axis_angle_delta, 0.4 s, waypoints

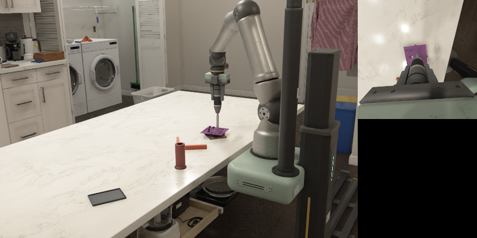R 426 -263 188, 0 0 -100, -99 -14 0, 37. Base. Camera -463 1301 604, 56 -78 -28, -82 -58 -3

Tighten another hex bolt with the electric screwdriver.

position: 0.0 0.0 -0.4; rotation: -0.09 0.99 -0.05 0.2; gripper: 2.7
base: 0.0 0.0 0.0
